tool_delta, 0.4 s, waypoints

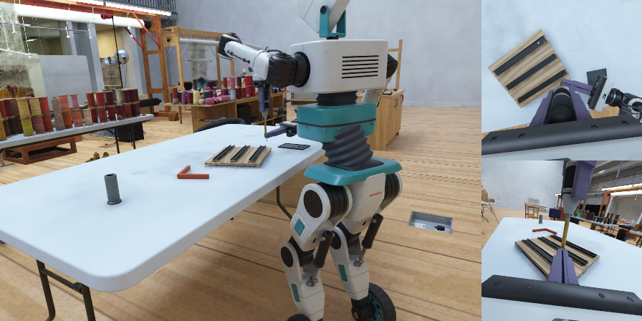R 119 319 1617, -87 15 -46, -47 0 88, 2. L 110 185 1612, 0 100 -1, 62 1 78, 37. Base. Camera 409, -1 26 96, 100 5 0

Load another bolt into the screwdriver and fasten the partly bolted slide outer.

R500500500500500500511 L500500500500500500473 B500500500
